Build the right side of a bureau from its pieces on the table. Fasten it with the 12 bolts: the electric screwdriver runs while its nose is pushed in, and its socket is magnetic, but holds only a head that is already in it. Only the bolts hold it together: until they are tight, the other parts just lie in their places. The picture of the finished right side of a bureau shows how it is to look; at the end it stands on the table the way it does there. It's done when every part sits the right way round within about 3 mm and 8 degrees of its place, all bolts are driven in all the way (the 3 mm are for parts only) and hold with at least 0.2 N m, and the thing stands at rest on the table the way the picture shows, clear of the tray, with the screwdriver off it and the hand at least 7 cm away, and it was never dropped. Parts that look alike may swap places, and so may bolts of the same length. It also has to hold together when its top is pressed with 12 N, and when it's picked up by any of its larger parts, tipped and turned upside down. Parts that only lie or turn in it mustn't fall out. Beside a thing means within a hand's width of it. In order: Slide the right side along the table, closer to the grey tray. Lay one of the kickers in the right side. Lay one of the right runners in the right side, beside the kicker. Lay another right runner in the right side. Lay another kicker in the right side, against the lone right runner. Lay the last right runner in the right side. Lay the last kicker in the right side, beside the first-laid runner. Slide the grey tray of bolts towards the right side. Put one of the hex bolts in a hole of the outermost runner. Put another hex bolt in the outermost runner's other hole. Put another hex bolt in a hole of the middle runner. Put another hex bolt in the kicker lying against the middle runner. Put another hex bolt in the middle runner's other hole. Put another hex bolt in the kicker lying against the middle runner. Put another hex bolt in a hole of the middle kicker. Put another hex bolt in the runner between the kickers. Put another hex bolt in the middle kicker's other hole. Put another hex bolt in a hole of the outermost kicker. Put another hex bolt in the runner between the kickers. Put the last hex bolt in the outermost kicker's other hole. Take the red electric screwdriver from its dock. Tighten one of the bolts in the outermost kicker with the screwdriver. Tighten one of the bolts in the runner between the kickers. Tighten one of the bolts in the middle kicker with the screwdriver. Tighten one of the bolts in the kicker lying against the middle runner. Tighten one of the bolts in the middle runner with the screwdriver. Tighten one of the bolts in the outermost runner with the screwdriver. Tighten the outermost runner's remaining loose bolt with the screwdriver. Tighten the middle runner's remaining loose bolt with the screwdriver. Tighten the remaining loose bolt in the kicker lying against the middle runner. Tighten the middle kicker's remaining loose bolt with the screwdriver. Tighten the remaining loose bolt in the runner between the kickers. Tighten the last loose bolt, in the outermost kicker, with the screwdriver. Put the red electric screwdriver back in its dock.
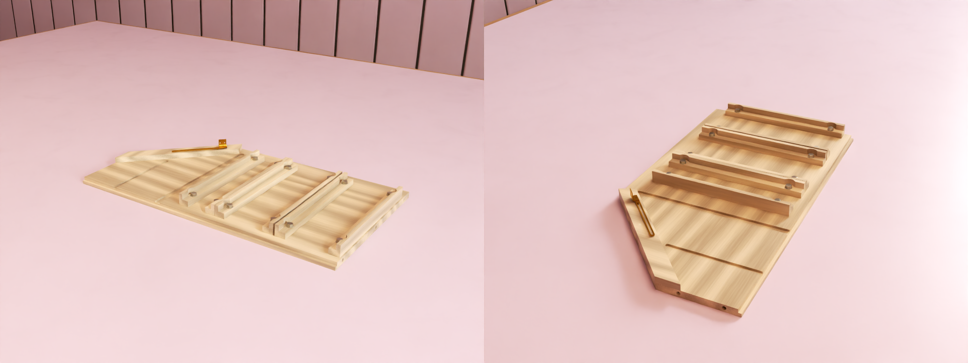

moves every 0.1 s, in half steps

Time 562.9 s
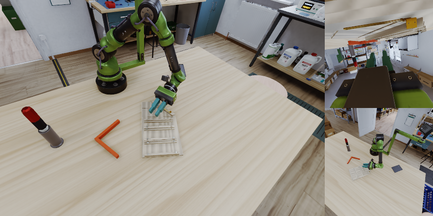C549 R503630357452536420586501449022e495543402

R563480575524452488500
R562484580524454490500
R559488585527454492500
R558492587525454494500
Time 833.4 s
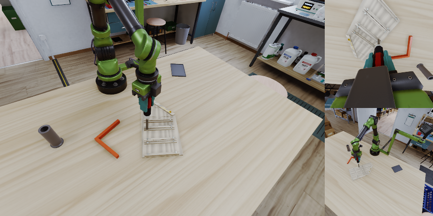C549 R495606343500600500443500418029e451520400

hold
hold
hold
hold
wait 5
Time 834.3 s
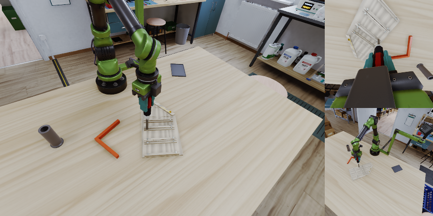C549 R495606343499600500443500418029e451520400

hold
hold
hold
hold
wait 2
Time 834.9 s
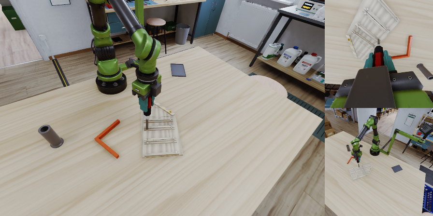C549 R495606343499600500443500418029e451520400

hold
hold
hold
hold
hold
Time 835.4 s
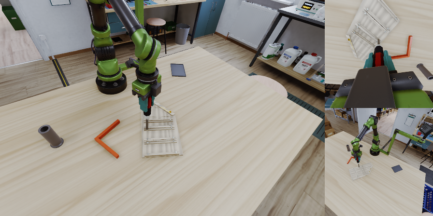C549 R495606343499600500443500418029e451520400

hold
hold
hold
hold
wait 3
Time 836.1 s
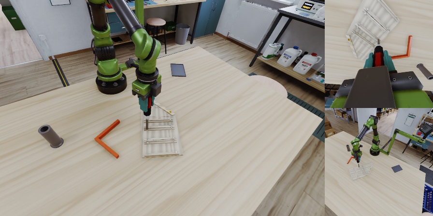C549 R495606343499600500443500418029e451520400

hold
hold
hold
hold
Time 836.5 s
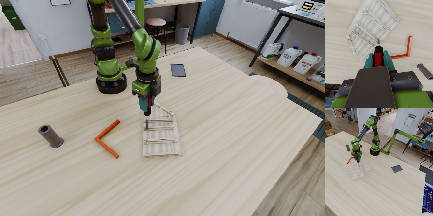C549 R495606343499600500443500418029e451520400

hold
hold
hold
hold
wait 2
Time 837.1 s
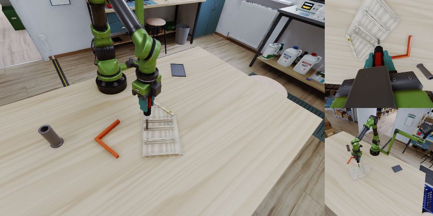C549 R495606343499600500443500418029e451520400

hold
hold
hold
hold
R500506500
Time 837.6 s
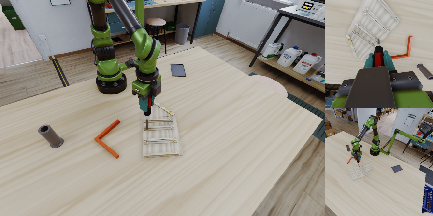C549 R495606343499600500443500418029e451520400

hold
R500506502
R500506502
hold
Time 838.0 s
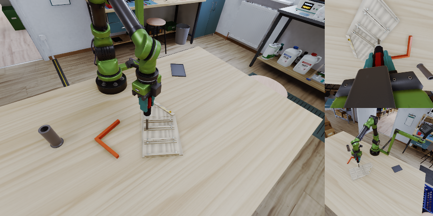C549 R495606343499600500443500418029e451520400

hold
hold
hold
hold
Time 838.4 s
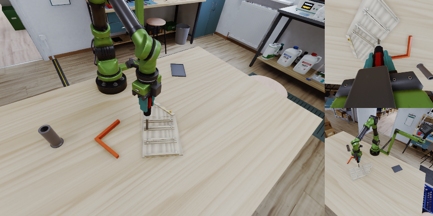C549 R495606343499600500443500418029e451520400

hold
hold
hold
hold
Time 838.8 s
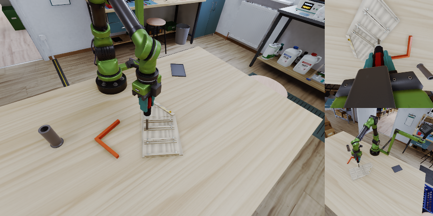C549 R495606343499600500443500418029e451520400

hold
hold
hold
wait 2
R500506500
